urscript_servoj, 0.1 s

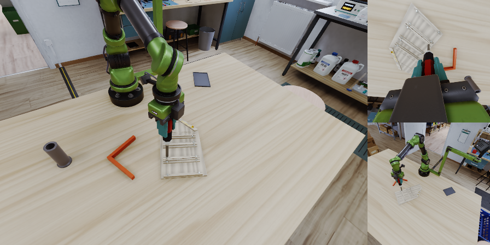R joints 13 20 12 92 -28 80 -43, 428 -28 189, 0 0 -100, 34 -94 0, 28. Camera 703 -203 584, -50 44 -74, 59 80 8
servoj([0.2356, 0.3533, 0.2175, 1.6107, -0.4817, 1.4032, -0.7434])
rq_move(178)

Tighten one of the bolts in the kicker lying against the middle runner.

servoj([0.2370, 0.3549, 0.2167, 1.6213, -0.4770, 1.3883, -0.7389])
rq_move(255)
